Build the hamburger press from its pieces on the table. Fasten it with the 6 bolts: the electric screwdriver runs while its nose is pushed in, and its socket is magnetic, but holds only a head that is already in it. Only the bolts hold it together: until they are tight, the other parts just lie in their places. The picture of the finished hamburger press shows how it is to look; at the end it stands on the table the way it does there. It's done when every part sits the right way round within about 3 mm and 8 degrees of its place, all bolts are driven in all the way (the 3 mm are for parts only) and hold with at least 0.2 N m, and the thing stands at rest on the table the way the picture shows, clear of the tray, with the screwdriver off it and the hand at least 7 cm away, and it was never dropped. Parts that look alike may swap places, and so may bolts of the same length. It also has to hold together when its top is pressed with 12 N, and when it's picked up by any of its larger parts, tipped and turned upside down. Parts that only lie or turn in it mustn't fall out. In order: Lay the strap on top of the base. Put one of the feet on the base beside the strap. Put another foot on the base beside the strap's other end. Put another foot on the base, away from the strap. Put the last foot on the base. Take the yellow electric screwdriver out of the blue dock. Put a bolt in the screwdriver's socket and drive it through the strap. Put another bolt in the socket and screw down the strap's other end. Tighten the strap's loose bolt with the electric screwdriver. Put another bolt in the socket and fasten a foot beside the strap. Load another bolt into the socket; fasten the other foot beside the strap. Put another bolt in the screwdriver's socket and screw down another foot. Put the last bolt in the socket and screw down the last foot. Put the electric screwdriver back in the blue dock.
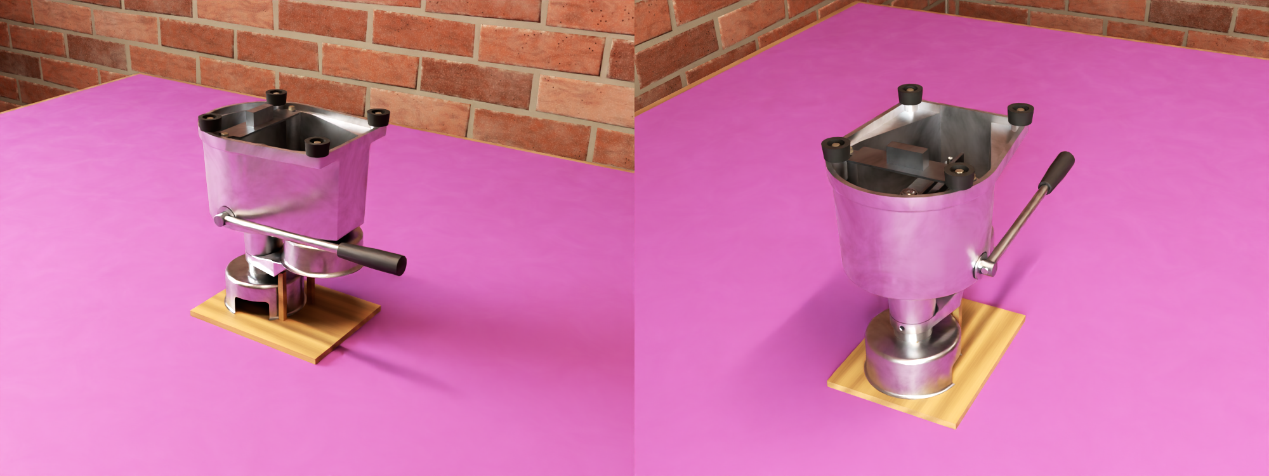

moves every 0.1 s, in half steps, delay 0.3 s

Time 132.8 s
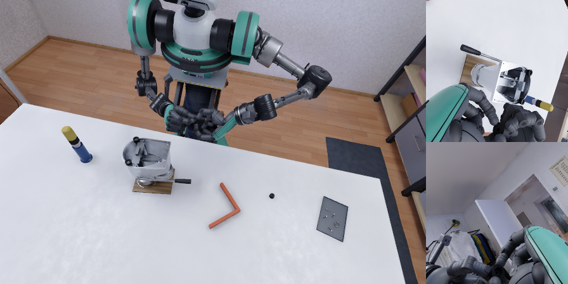C553 R496634372591499459465445424007t518531606i518561608m507545563r490542556l478542551e429689477 L494635375409502541521416550006t518468607i519440609m507455563r490457556l478458551e603632426

hold
Li501508495
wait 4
Lt499496498
hold
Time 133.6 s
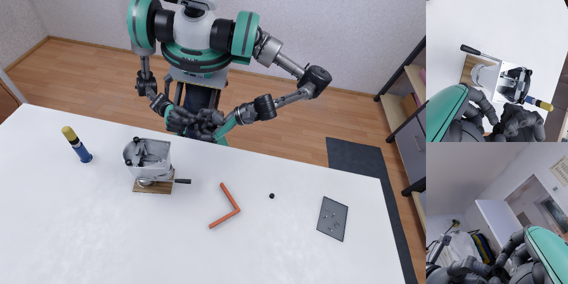C553 R496634372591499459465445424007t518531606i518561608m507545563r490543556l478542551e430689477 L494635375409502541521416550006t518468607i519440608m507455563r490457556l478458551e603632426

hold
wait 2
Lt500495497
hold
hold
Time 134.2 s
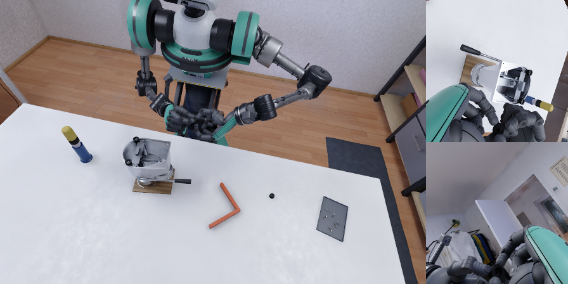C553 R496634372591498459465445424007t518531606i518561608m507545563r490543556l478542551e430689477 L494635375409502541521416550006t518468607i519440608m507455563r490457556l478458551e603633426

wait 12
Rt499503498
hold
hold
hold
hold
hold
hold
Lt499495497
hold
hold
hold
hold
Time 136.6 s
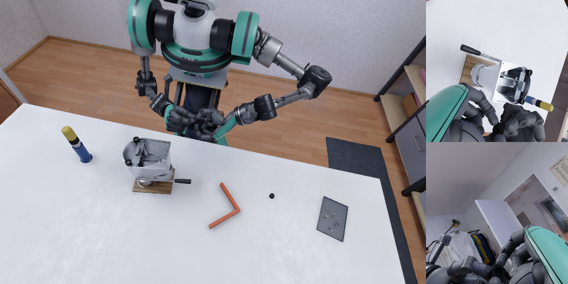C553 R496634372591499459465445424007t517531606i518561608m507545563r490543556l478542551e430689477 L494635375409502541521416550006t518468607i519440608m507455563r490457556l478458551e603633426

Li501507496
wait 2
Lt500497498i501506497
Ri502492496 Lt500499499i500502499
Lt500501500i500499500
Lt500502500
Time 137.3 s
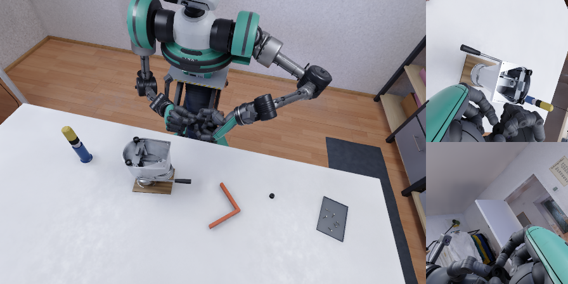C553 R496634372591499459465445424007t517531606i518561608m507545563r490543556l478542551e430689477 L494635374409502541521416550006t518468607i518440608m507455563r490457556l478458551e603633426

Lt500503500i500498500
Lt500503501i500497500
Lt499506501i499493500m500501502r500501501l500501501
Lt499505500i499493499m500501505r500500503l500500503
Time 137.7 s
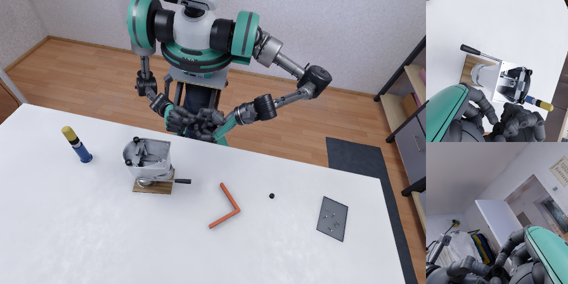C553 R496634372591498459465445424007t517531606i519561608m507545563r490543556l478542551e429689477 L494635375409502541521416550008t518470606i518439608m507455563r490457556l478458551e603632426

Lt499503499m500502507r500501504l500501504
Lm500501507r500503505l501502506
Lm500500506r500502505
Lr500501504l500500502
